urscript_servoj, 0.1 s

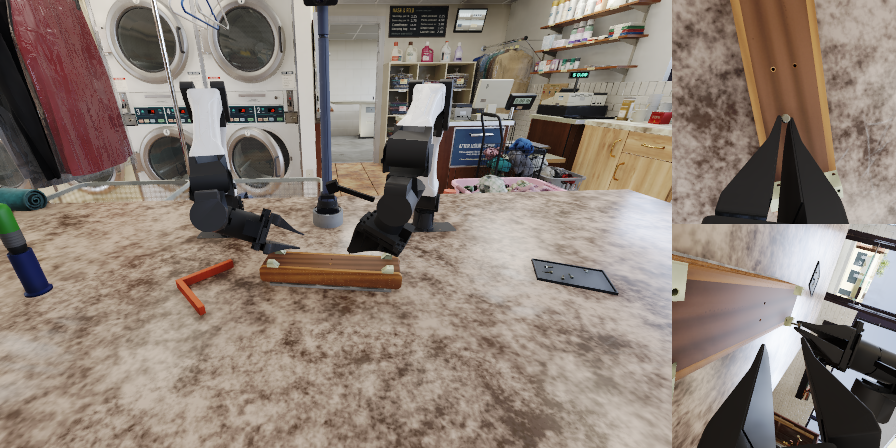R joints 14 10 121 25 24 2, 324 -73 862, -6 93 -37, -43 31 85, 28. L joints 26 24 88 69 68 86, 348 47 852, -19 -33 -93, -87 49 0, 6. Camera 922 -11 1167, -91 4 -41, 5 100 -1
servoj([0.2431, 0.1817, 2.1044, 0.4277, 0.4178, 0.0406]) # right
rq_move(161) # right
servoj([0.4454, 0.4259, 1.5356, 1.2094, 1.1849, 1.4953]) # left
rq_move(234) # left

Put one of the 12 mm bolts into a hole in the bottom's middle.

rq_move(160) # right
servoj([0.4845, 0.4712, 1.5144, 1.1819, 1.1297, 1.5281]) # left
rq_move(244) # left
